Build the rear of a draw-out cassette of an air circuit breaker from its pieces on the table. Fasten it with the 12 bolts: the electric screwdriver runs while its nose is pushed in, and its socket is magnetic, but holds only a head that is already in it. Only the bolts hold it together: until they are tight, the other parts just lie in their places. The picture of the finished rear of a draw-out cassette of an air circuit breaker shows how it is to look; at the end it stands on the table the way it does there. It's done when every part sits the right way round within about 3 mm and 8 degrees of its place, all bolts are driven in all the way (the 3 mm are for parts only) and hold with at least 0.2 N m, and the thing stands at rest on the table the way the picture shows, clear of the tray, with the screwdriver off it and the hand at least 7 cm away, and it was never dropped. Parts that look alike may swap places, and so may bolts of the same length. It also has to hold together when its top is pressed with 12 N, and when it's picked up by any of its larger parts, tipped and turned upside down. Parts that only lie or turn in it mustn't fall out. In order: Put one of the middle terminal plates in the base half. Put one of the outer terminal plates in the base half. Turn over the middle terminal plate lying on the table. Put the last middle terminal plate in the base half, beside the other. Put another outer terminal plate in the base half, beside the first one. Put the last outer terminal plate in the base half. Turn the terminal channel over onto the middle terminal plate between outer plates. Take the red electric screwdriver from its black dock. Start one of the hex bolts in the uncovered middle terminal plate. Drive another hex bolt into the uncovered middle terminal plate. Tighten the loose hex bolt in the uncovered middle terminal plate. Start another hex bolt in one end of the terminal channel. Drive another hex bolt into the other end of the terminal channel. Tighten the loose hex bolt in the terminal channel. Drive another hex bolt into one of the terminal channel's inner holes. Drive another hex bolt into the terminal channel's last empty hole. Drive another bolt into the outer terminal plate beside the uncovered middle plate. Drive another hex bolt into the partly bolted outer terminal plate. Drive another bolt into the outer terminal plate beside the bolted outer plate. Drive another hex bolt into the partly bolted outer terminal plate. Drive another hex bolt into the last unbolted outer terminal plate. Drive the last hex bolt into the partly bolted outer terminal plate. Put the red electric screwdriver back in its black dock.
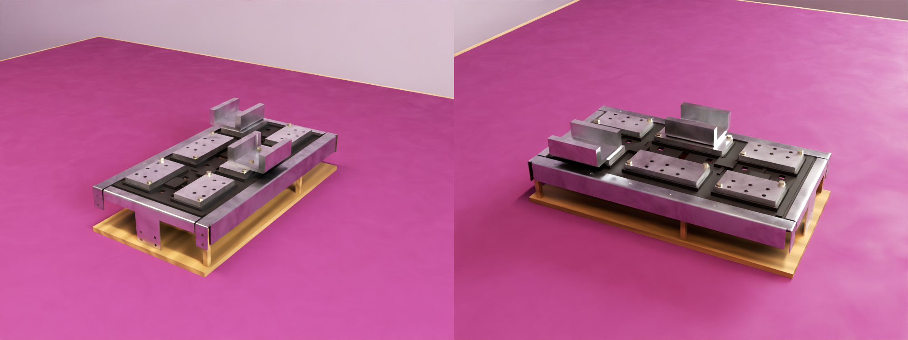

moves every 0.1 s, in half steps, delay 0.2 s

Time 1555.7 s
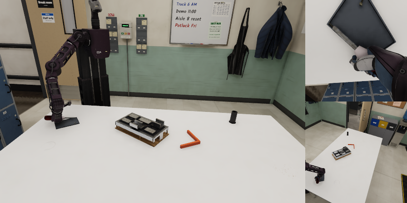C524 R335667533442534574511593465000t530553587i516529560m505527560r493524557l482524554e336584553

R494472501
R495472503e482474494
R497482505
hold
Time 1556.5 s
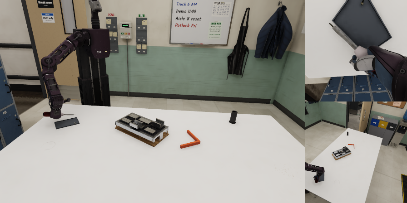C524 R333661534441534573510593465000t530553587i516529560m505527560r493524557l482524554e331577551

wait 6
Rm500510489
hold
Rl499510484
hold
Rr498511488
hold
hold
hold
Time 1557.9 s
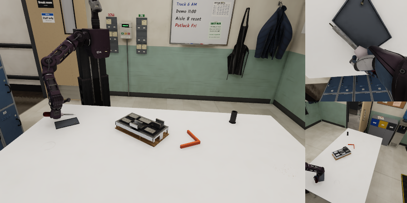C524 R333661534441534573510593465000t530553587i516529560m505527560r492524556l482524554e331577551

hold
hold
Rr499511489
Rm500511490
hold
hold
Rl500511484
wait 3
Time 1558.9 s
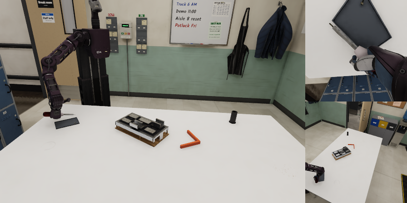C524 R333661534441534573510593465000t530553587i516529560m505527560r493524557l482524554e331577551

hold
hold
hold
hold
Rl499510484
hold
Ri502509485
Rm499510490
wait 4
Ri501509485
hold
R502498501500500498500
R502496501499500496500
R502496501498500492500
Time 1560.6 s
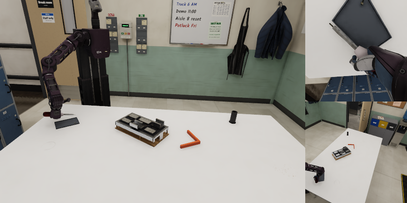C524 R333661534441534573510593465000t530553587i517529560m504527560r493524557l482524554e331577551

R500494500497500486500e485484497
R498492500498500482500
R500488500496500476500
R499484502495500472500
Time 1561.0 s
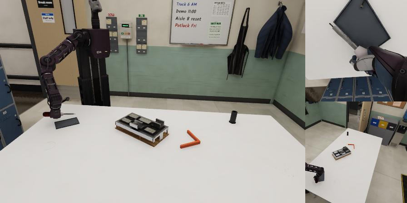C524 R333660534443538573517592465000t530553587i517529560m504527560r493524557l482524554e329576551

R499484502497502468500
R499484502496502466500
R498484500497500468500
R499486502497500470500m500511490
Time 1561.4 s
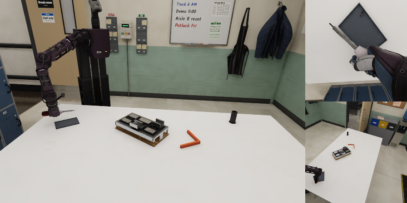C524 R333658534452550572534586463000t530553587i517529560m504527560r493524557l482524554e322571553

R499490502498500474500
R500490502497502478500
R500492500497502486500
R502492501498500490500
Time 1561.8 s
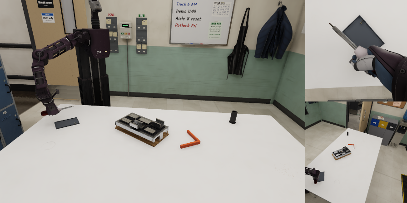C524 R333656534463559571551577462000t530553587i517529560m505528560r493524557l482524554e317567555

R502496501i500509484l500511484
hold
hold
hold
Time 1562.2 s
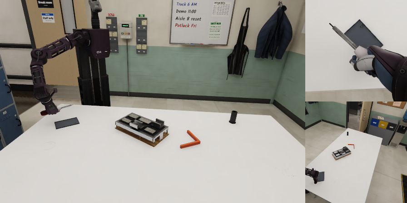C524 R334656534466562571555574461000t530553587i516529560m505527560r493524557l482524554e315565556

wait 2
B504502500
B514507500
Rm500510489l499510484 B525514500
Ri501509485 B536520500
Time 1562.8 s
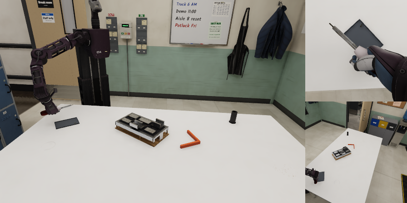C524 R334656534466562571555574461000t530553587i516529560m505528560r493524557l482524554e316566555

Rr499512489 B545524500
B552527500
B556530500
B557531500
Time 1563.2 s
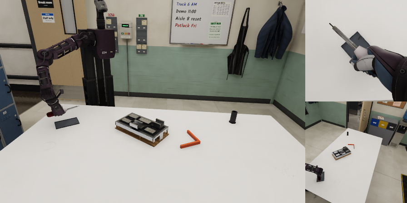C524 R349655528466562571555574461000t530553587i516529560m505527560r493524557l482524554e330566550

B556530500
B554529501
B548526501
B540521500
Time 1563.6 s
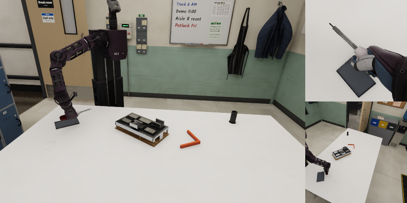C524 R374656518466562571555574461000t530553587i516529560m505527560r493524557l482524554e355565540

Rm500511490 B529515500
B519510500
hold
hold
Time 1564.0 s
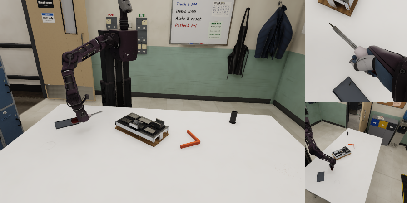C524 R393656511466562571555574462000t530553587i516529560m505527560r493524557l482524554e374566533

hold
hold
hold
hold
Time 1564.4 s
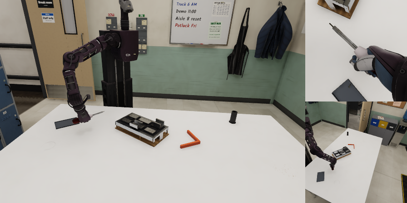C524 R394656511466562571555574462000t530553587i516529560m505527560r493524557l482524554e376566532

hold
hold
Ri501509484
hold
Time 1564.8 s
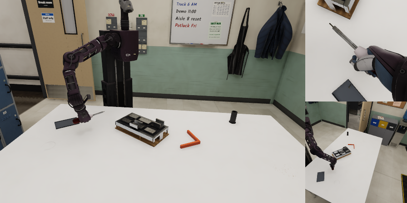C524 R394656510466562571555574462000t530553587i516529560m505527560r493524557l482524554e376566532

hold
Rr498511489
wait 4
Rr499511489
hold
Rl500510483
Rm499510490
hold
R506496499498500499500
R512494497495498497500
R521490493490494494500
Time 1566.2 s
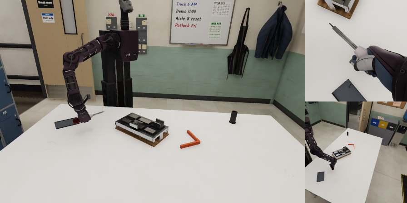C524 R394656511466562571555574462000t530553587i516529560m504527560r493524557l482524554e376566532

R530484489484492494500
R543480484479490489500
R555478481476488485500
R564476477472486484500
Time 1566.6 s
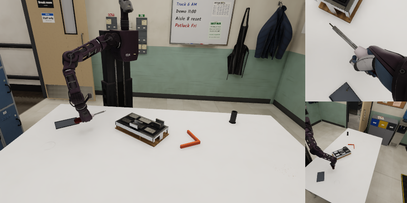C524 R398654509466567566559570459000t530553587i516529560m504527560r493524557l482524554e375564532

R568472476469486483500
R570472473469484483500l500511484
R567474472467484483500
R571476471468486485500
